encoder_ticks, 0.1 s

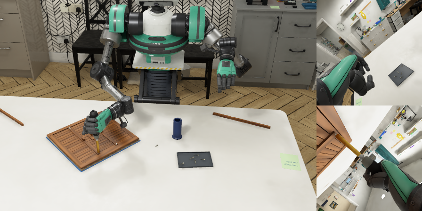R joints 57 12 -50 63 -41 -83 -9, 680 -271 163, 10 -99 -5, 98 10 -15, 0, tips 36 65 102, 20 37 69, 5 35 70, -9 30 67, -21 28 66. L joints 38 46 -3 117 44 -83 17, 558 303 283, 28 -3 -96, -96 9 -28, 4, tips 18 -33 106, 18 -61 108, 6 -44 74, -10 -40 66, -22 -39 59. Torso joints 231. Base. Camera 1854 163 1027, -84 -8 -53, -9 100 0
2692,2187,1482,2768,1587,1103,1948,0,36,65,102,20,37,69,5,35,70,-9,30,67,-21,28,66,2480,2568,2017,3374,2552,1101,2240,4,18,-33,106,18,-61,108,6,-44,74,-10,-40,66,-22,-39,59,231,0,0,2048

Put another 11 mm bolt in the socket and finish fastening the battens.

2690,2185,1480,2761,1586,1106,1952,0,34,70,99,21,43,56,5,43,57,-11,40,51,-22,41,47,2482,2567,2015,3372,2552,1101,2240,4,18,-33,106,19,-61,108,6,-44,75,-10,-41,66,-21,-39,59,231,0,0,2048
